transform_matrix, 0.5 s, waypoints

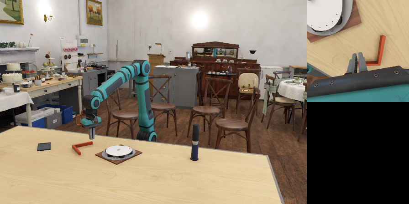R 518 -416 82, -3 -1 -100, 56 -83 -1, 6. Base. Camera 2099 -322 671, -96 17 -23, 18 98 2
matrix: 0.829 0.559 -0.026 0.518 0.559 -0.829 -0.011 -0.416 -0.028 -0.005 -1.000 0.082; gripper: 0.006
base: 0.000 0.000 0.000

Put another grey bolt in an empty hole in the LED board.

matrix: 0.747 0.645 0.161 0.553 0.629 -0.764 0.145 -0.308 0.216 -0.007 -0.976 0.066; gripper: 0.000
